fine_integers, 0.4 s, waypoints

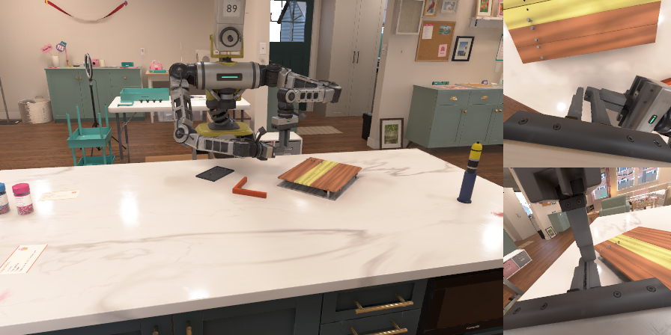R 358 181 101, -37 92 -16, 93 37 0, 2. L 360 192 124, 0 0 -100, 37 -93 0, 15. Base. Camera 1789 -300 559, -91 22 -34, 23 97 2
35762,18064,10103,-10154,-15003,-8635,170,36025,19211,12434,-30829,-5942,18,1493,0,0,0

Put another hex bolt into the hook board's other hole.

35728,18104,10208,-10131,-14988,-8641,14,36003,19315,12284,-30844,-5945,11,998,3,1,3
